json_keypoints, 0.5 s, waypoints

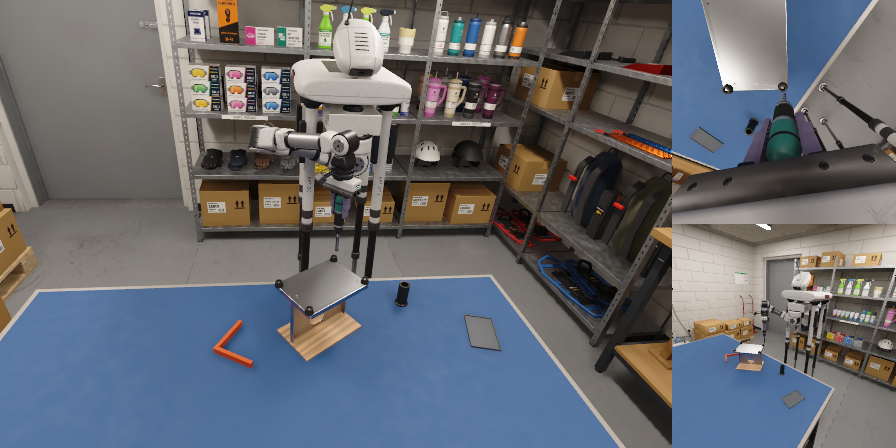R 587 -100 1128, 0 0 -100, -71 -70 0, 32. Base. Camera 1636 -299 1700, -85 16 -50, 14 99 7
{"arm": {"points": [587.5, -99.4, 1247.7, 605.8, -81.3, 1127.6, 569.0, -117.7, 1127.7]}, "base": [0.0, 0.0, 0.000]}

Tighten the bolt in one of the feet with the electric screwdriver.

{"arm": {"points": [590.8, -104.2, 1243.4, 597.8, -96.3, 1123.4, 583.6, -112.3, 1123.4]}, "base": [0.0, 0.1, 0.000]}
